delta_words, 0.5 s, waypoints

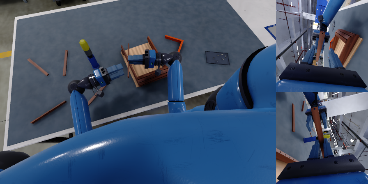R -38 536 389, -100 0 -2, 0 -100 0, 15. L -85 545 335, 90 0 43, 0 100 0, 46. Base. Camera 705, 0 93 37, 100 0 0

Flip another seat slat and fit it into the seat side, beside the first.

R right 1 away 1 tipaway 0 close 7 L right 1 away 1 tipaway 0 B500545500
